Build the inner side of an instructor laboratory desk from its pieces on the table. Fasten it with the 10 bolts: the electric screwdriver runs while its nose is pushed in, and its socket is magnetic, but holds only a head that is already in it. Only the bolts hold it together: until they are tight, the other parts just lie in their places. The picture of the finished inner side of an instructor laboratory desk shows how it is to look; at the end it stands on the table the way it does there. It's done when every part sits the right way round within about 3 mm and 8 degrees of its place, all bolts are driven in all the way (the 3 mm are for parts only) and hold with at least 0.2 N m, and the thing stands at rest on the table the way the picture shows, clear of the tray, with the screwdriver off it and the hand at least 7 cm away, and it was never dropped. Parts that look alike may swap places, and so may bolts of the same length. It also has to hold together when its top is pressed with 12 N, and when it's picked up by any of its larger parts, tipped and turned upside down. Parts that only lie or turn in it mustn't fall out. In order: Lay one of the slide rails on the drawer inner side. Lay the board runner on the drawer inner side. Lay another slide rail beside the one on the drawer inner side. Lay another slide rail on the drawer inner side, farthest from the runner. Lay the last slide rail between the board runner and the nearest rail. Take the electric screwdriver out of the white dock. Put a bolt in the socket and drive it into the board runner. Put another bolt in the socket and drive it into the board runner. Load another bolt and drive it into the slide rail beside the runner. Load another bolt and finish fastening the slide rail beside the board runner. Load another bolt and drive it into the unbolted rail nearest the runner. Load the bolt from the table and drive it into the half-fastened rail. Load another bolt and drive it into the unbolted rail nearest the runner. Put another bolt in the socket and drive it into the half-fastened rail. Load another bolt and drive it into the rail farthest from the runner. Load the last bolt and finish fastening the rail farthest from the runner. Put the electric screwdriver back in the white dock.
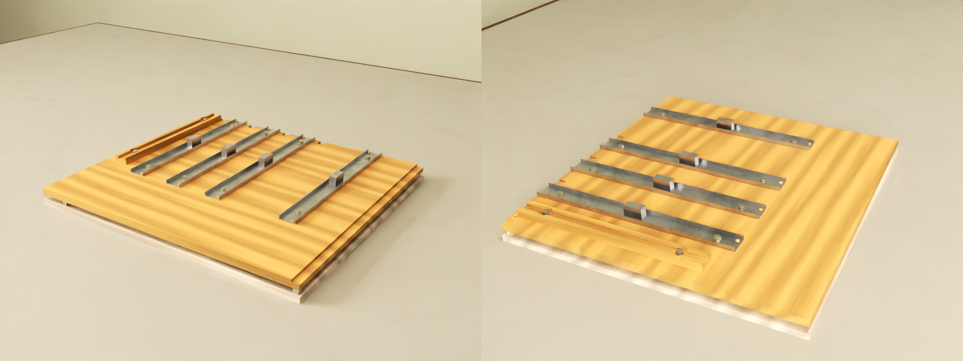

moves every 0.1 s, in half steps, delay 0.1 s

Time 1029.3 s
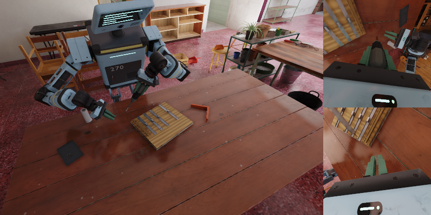C541 R421669417560579509484522404009e318641441 L465629428445583491418445483034e530629484

R454508461528544522496 L576510485511488471500e539428508
R453506462527546521500 L582508484511488471500e534428507
R453506462525546520500 L582508484509488470500e524436504
R453508462522546520500 L578508486509488467500e517438504
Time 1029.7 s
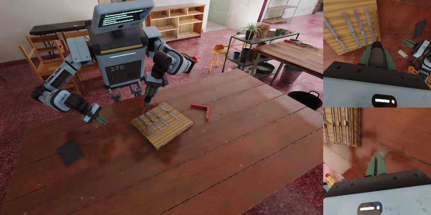C541 R411671409550586507449536422005e316638440 L482632424467594495410466472034e537615485

R453508460519548521500 L576506485509486467500e512434504
R453510460519550521500 L575510487507486469500
R454508461519550518500 L570516488505488472500e503464502
R454508461518550520504 L556520490503492478500e503464502
